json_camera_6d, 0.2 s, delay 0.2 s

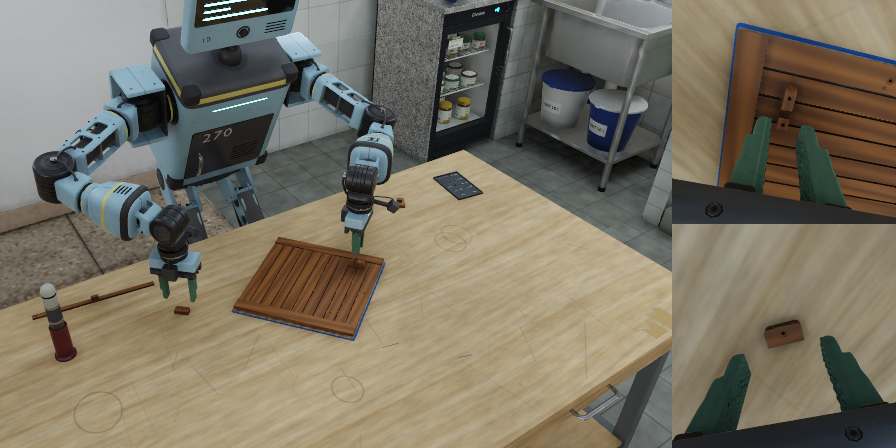R -381 171 1634, -2 82 58, 99 11 -11, 57. L 57 58 1771, -3 82 57, -30 54 -79, 22. Base. Camera 1143, 3 -82 -57
{"right": {"position": [-0.381, 0.171, 1.634], "rotation": [0.158, -0.565, 0.810, 0.987, 0.111, -0.115], "gripper": 0.057}, "left": {"position": [0.057, 0.058, 1.771], "rotation": [0.953, 0.195, -0.230, -0.300, 0.539, -0.787], "gripper": 0.022}, "base": [0.000, 0.000, 0.000]}

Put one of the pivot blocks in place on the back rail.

{"right": {"position": [-0.381, 0.176, 1.638], "rotation": [0.157, -0.563, 0.811, 0.987, 0.109, -0.115], "gripper": 0.057}, "left": {"position": [0.057, 0.058, 1.771], "rotation": [0.954, 0.195, -0.230, -0.300, 0.540, -0.787], "gripper": 0.022}, "base": [0.000, 0.000, 0.000]}
